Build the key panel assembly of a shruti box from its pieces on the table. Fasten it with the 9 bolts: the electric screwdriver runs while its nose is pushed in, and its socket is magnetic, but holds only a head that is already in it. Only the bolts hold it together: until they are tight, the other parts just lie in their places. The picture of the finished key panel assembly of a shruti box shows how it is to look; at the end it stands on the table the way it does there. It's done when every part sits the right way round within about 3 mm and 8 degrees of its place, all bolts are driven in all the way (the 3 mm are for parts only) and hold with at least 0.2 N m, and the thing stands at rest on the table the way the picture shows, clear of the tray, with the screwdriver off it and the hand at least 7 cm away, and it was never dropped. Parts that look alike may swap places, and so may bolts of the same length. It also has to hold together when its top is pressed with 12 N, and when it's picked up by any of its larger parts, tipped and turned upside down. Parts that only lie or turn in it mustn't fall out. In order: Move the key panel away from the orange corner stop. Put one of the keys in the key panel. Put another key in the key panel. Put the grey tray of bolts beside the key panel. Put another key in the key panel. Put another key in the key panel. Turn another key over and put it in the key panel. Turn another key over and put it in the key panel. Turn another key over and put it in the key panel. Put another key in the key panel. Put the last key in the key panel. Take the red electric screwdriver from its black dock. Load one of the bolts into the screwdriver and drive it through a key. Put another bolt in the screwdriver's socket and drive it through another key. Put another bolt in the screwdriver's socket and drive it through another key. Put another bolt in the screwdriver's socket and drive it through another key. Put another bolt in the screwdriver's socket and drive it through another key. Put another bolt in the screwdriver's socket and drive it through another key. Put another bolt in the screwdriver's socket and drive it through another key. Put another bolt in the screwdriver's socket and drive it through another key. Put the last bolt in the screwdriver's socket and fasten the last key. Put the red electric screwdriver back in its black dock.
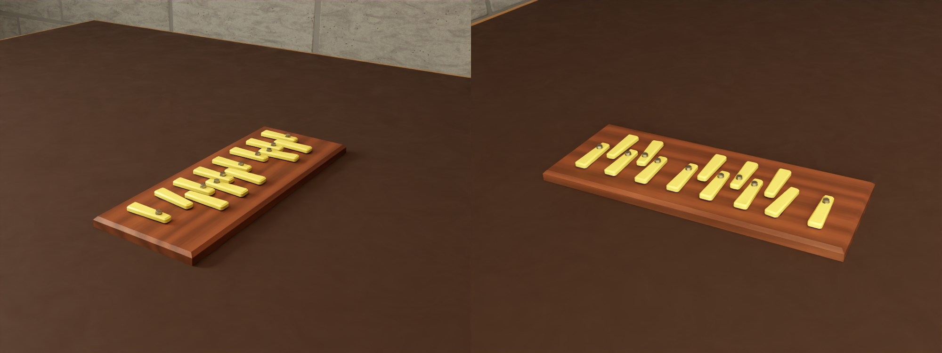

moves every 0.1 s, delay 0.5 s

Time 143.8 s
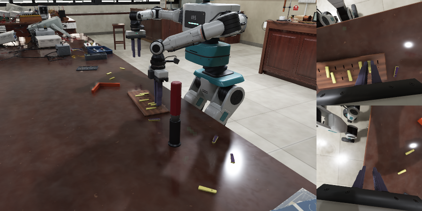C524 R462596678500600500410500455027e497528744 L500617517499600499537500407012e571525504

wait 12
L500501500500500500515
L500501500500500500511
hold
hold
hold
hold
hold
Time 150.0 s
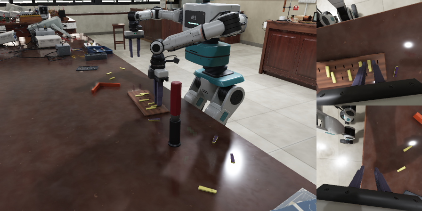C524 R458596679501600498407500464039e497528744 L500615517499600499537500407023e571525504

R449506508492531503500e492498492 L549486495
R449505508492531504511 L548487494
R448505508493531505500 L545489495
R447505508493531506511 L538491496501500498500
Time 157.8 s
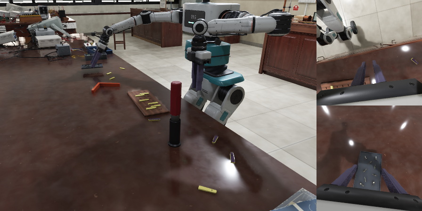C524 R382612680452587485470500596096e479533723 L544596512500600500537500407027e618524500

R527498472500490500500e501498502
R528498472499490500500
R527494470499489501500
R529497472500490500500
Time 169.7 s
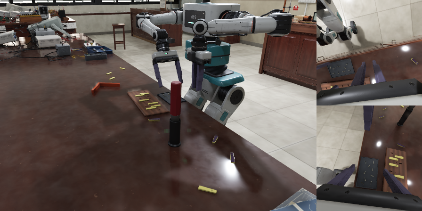C524 R518602549522586455410500456109e476534649 L544596512500600500537500407027e618524500

hold
hold
hold
hold
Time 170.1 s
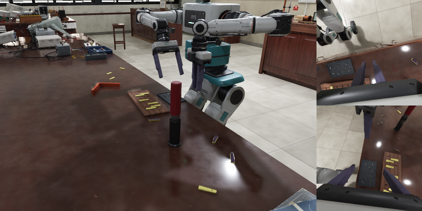C524 R518592550522587455410500456109e476527650 L544596512500600500537500407027e618524500

hold
R499500501 L499500501 B500500496
R497500503500501500500 L496500502500501500500 B500500489
R494500505500502500500 L491500503500502500500 B500500482
R492500506500503500500 L488500504500503500500 B500500476
R492500507500503500500 L488500505500503500500 B500500469
R492500508500503500500 L488500505500503500500 B500500463
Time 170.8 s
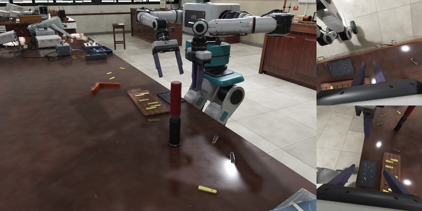C524 R518591549522587455410500456109e476527650 L544596512500600500537500407027e618524500

R492500508500503500500 L488499506500503500500 B500500457
R493500508500502500500 L489499506 B500500452
R493500508500502500500 L490500506500502501500 B500500446
R494500508500502500500 L490500506500503501500 B500500441
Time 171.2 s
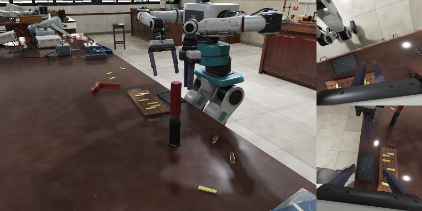C524 R510591556518587453406500465109e476526657 L532596516500600500528500404027e608523498

R495500507500503500500 L491500507500503500500 B500500436
R496500507 L492500507500502500500 B500500432
R497500507500502500500 L493500506500502500500 B500500429
R497500507500502500500 L494500506500502501500 B500500425
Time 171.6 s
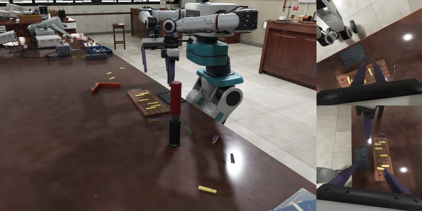C524 R497591570509586451402500481109e479526675 L512596528500600500512500401027e584520497

R498500506500502500500 L495500506500502501500 B500500422
R499500505 L496500505 B500500420
R499500504500501500500 L497500504500501500500 B500500418
R499500504 L498500504 B500500417
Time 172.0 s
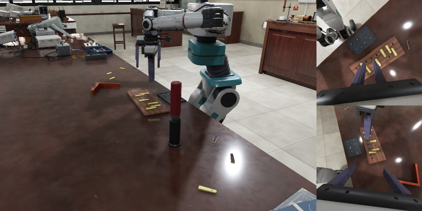C524 R485591592498586450400500505109e488526698 L489596547500600500488500401027e553519501

R500500503500501500500 L499500504500501500500 B500500416
R501500502 B500500415
L500500501 B500500415
B500500417
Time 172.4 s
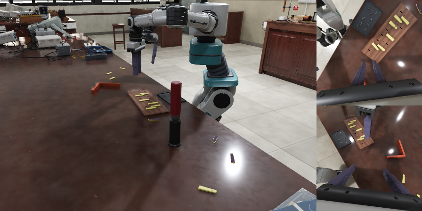C524 R478591616486586451404500528109e507525721 L471596571500600500465500406027e520518514

L500500499 B500500419
R499500498 L500499498 B500500420
R499500497 L500499497 B500500422
R499500497500499500500 L500500496500499501500 B500500425
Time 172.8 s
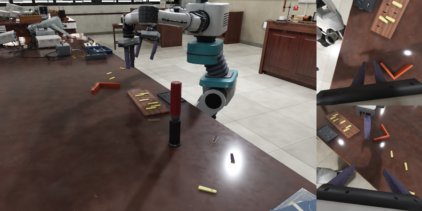C524 R476591645474586457415500552109e532525739 L459596604500600500442500419027e490518535

R499500496500498500500 L500500495 B500500429
R498500495e495496496 L499500493500498500500 B500500433
R497500494500498500500 L498500492 B500500437
R496500494 L499500492500498500500 B500500441
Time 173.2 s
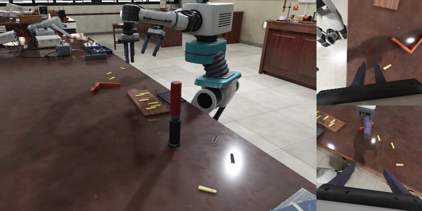C524 R483591674463586466433500574109e559525749 L455596639500600500421500438027e468518562

R496500494500498500500 L498500492500498500500 B500500447
R495500493501498500500 L497500490500498500500 B500500452
R494500493501498500500 L497500489501498500500 B500500458
R494500493500497500500 L497500489501497500500 B500500464
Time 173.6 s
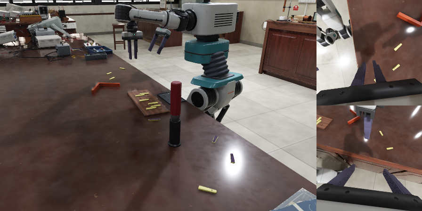C524 R493591693457586474448500585109e583525750 L458596664500600500411500454027e455519586

R494500492500497500500 L496500489500497500500 B500500470
R493500492500497500500 L495500489500497500500 B500500476
R493500492500497500500 L495500488500497500500 B500500483
R493500491500497500500 L495500488500497500500 B500500490
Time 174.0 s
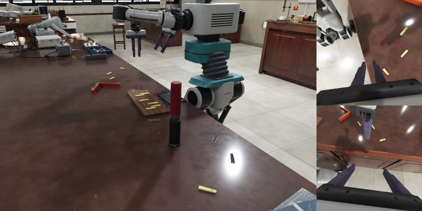C524 R501591704454586480459499591109e599525748 L463596680500600500406500466027e449520604

R492500491500497500500 L495500487500497500500 B499500496
R492500492500498500500 L495500488500497500500 B492500500
R495499494500498500500 L496500491 B481500501
R498499495 L499500494500499500500 B468500500
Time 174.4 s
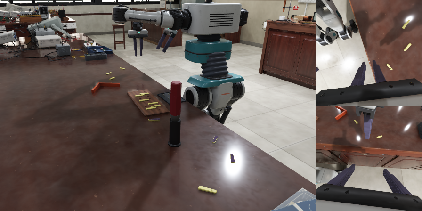C524 R504591708453586481463500593109e606525745 L465596685500600501405500470027e447522611

R499499497 L500499496 B456500500
B447500500
B441500500
B438500500
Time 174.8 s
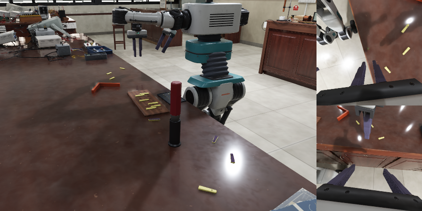C524 R502591703454586480460500592109e605526742 L464596680500600500406500467027e448524606

B437500500
B440500500
B445500500
B453500500
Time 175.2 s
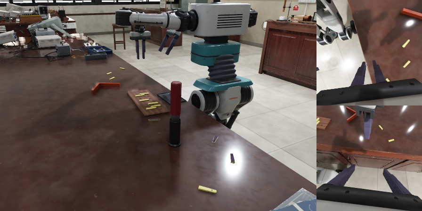C524 R510591684454586480459500591109e611526725 L472596660500600500406500466027e456525588

B464500500
B476500500
B488500500
B497500503
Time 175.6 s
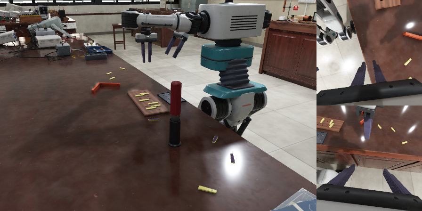C524 R521591659454586480459500591109e622526700 L483595635500600501406500466027e467525564

R498500499500499500500 L498501498499499500500 B501500510
R495500494500498500500 L496501491499498500500 B501500519
R492500489500497500500 L495500485500497500500 B500500529
R491500487500496499500 L495499483501496500500 B500500538
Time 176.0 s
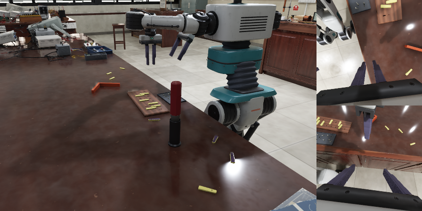C524 R527591646454586480459499591109e629526685 L489595622500600501406500466027e474525548

R491500487500496499500 L496500482500496500500 B499500546
R492500487500496500500 L497501483500496500500 B499500553
R494500488500496501500 L497500484500496500500 B500500560
R495500489500497501500 L498500485500497500500 B500500566
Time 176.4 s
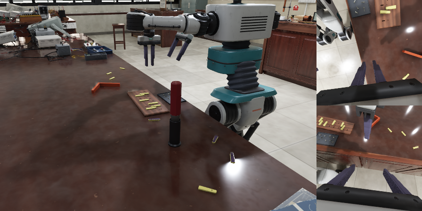C524 R523591642455586477454499589109e625526685 L486596615499600500408499461027e475525542

R495500490500497500500 L499500487499497500500 B500500571
R497500490500497500500 L501500488499497500500 B500500576
R498500492500498500500 L501500490500498500500 B500500579
R499500494500499500500 L501500492500499500500 B500500580
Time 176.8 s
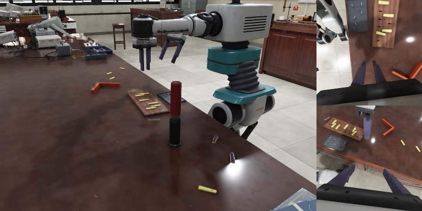C524 R511591622461587468436500577109e605527682 L481596589499600501418500442027e485529516

R500500496500499500500 L501500495500499500500 B500500580
R500500498 L501500498 B500500580
B500500579
B500500577
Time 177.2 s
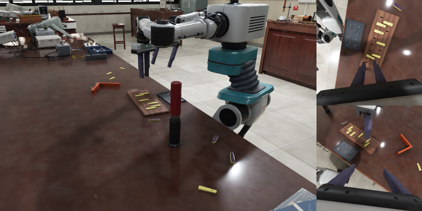C524 R503591595471586459418500558109e580528675 L482596555499600500436500423027e505532487

R500500502 L499500502 B500500573
R499500505500501501500 L497500505500501499500 B500500568
R498500508500502500500 L495500508500502499500 B500500562
R497499509500503500500 L494500509499503500500 B500500556
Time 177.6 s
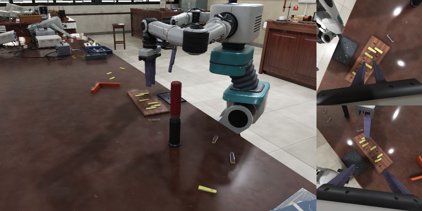C524 R502591567483587453406500535109e557528663 L493596523499600500458500409027e533533463

R497499510500503500500 L493500509499503500500 B500500549
R497500511500503500500 L492500510500503500500 B500500541
R496501512499503500500 L491500512500503500500 B500500533
R494500513499504500500 L489500513500503500500 B500500524
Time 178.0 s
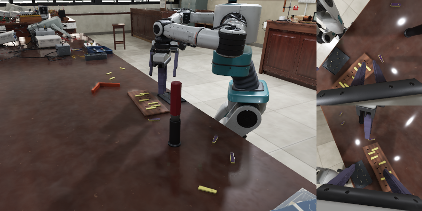C524 R507591545492587451401500515109e539528650 L506596500500600500478500403027e559533449

R494500514500504500500 L488500513500504500500 B500500514
R494500514500504500500 L487500514500504500500e481489505
R495500514500504500500 L488500513500504500500
R496501511500503500500 L491499511500503500500
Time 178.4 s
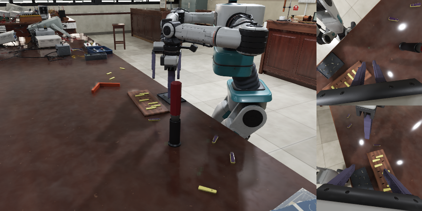C524 R510591535497587450400500505109e529527642 L514596490500600500487500401027e573530443

R498501506 L496500506
hold
hold
hold
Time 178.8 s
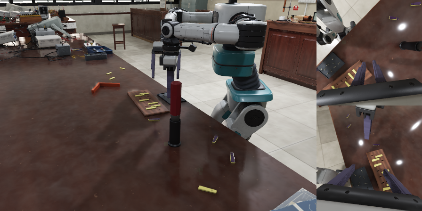C524 R509590537496586450400500508109e526527644 L512596492500600500485500401027e572526443

L499500501500501501500
hold
L500500500500500500500
L500500500500500500500
hold
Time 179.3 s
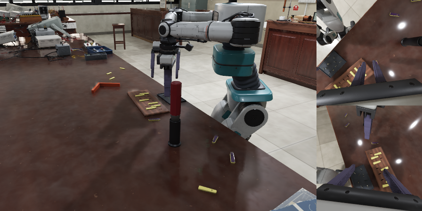C524 R509591540495586450400500510109e526526647 L511596494500600500483500401027e567524445

hold
hold
hold
hold
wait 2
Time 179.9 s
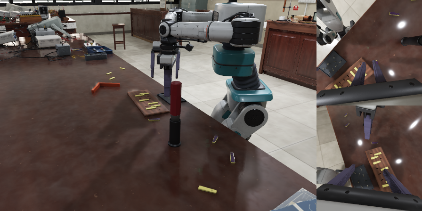C524 R509591540495586450400500510109e526526647 L510596495499600500482499402027e567524445

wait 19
L502500499500499500500
L505501496500497500500
L511501490500493500500
L521502481500488500500
L530502474501484500500
L536503469501481500500
L538504466500479499500
L538505467500478499500e556525504
L539505468500477499500
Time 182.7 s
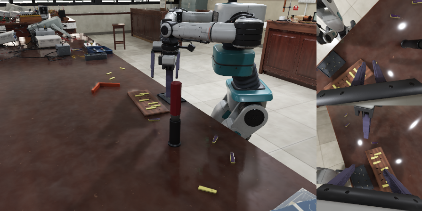C524 R508591540495586450400500510109e526526647 L513596493499600500487500401027e571526444

L540504469500478499500
L538504467500477499500e552509516
L531505463500474500500
L523506459500471499500
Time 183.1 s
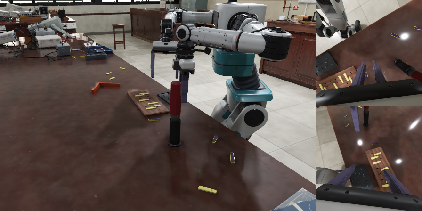C524 R509591540495586450400500510109e526526647 L527597480499600501515501401027e593535441

L515506458500469499500
L508506457500469500500
L506505456500469501500e506504503
L506504456500468500500
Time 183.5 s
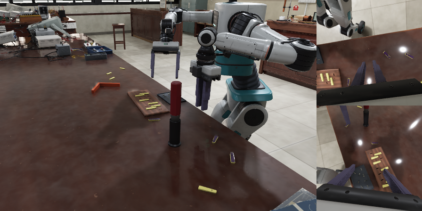C524 R509591540495586450400500510109e526526647 L544599465499600502548502412027e618543447

L507504457500468500500e499504501
L506504457499469501500
L507506457499469501500
L506507457500469500500e494503497
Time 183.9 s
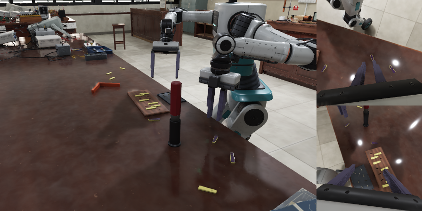C524 R509591540495586450400500510109e526526647 L552602447498600502582503443027e628544452

L506506457499468500500
L502506458499468501500
L492505459499469501500e479500490
L479505461499470500500
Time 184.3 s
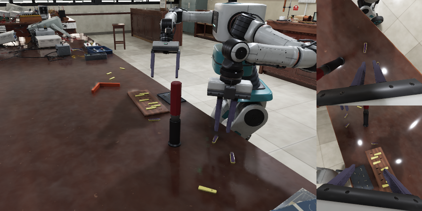C524 R508591540495586450400499510109e526526647 L555603428496600502599504487027e628545452

L467505464498472500500
L460505467498474501500
L457505470499474501500
L457505472499474501500
